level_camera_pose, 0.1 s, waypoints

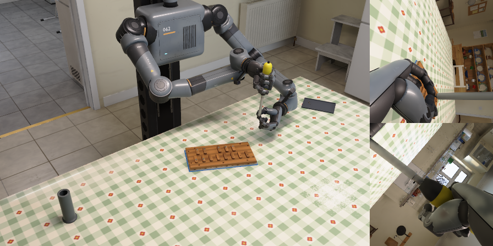R 282 670 1250, -15 4 -99, 99 6 -15, 0, tips 38 58 105, 24 37 71, 6 36 70, -12 32 63. L 279 840 1314, -93 -24 -26, -11 -50 86, 0, tips 18 -41 107, 24 -52 108, 6 -44 68, -13 -41 61. Base. Camera 950, -1 55 84, 100 2 0
R571667562485504401599506485000t500500500i500500500m500500500r500500500 L570710578407476474489450586000t500500500i500500500m500500500r500500500 B500500500

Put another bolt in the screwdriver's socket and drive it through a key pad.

R574667565485498401598514484000t499504498i499508486m503510488r501512490 L570710579406476474488450586000t500499499i500502498r500500499
